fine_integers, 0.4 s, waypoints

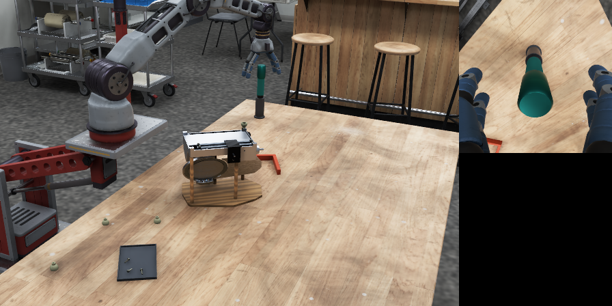R 597 664 203, 2 1 -100, 64 77 2, 126, tips 18 -74 147, 18 74 147, -18 74 147, -18 -73 147. Base. Camera 1390 -1491 825, -36 84 -40, 91 41 2
59683,66435,20270,10719,29394,275,12610,1848,-7412,14672,1842,7399,14674,-1842,7388,14680,-1842,-7340,14695,0,0,0

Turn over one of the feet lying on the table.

62112,64191,26959,10376,29549,253,11799,1848,-6530,14677,1842,6522,14677,-1842,6562,14683,-1842,-6564,14698,2,18,-2
